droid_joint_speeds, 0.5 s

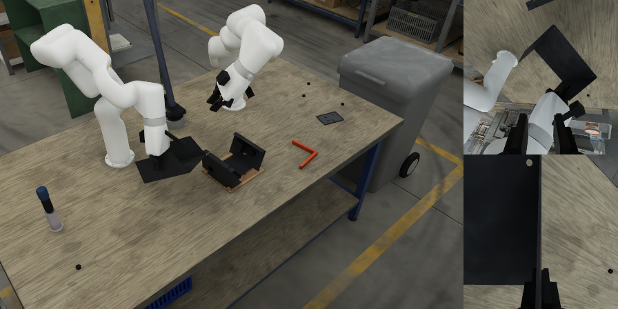R joints 30 -34 -24 151 -33 53 -5, 418 -338 219, 25 -19 -95, 51 -81 29, 1. L joints 44 39 -27 41 55 110 109, 471 -120 412, -40 -44 -80, 90 -36 -25, 26. Camera 1377 -847 1172, -57 50 -65, 66 75 1

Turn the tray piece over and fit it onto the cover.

[-0.14, -0.75, 0.37, 0.32, 0.12, -0.03, 0.72, 1.00, -0.06, 0.16, 0.05, -0.16, 0.16, -0.02, 0.82, 0.70]
